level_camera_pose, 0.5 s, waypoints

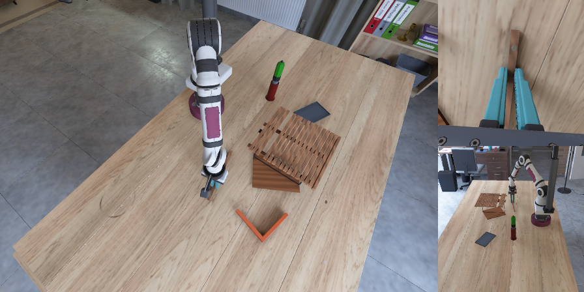R -12 709 237, 0 100 0, -91 0 42, 10. Camera 725, 0 87 50, 100 0 0
R497677309500600500409500542010

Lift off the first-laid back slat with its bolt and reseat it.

R506636285505594467410519539007
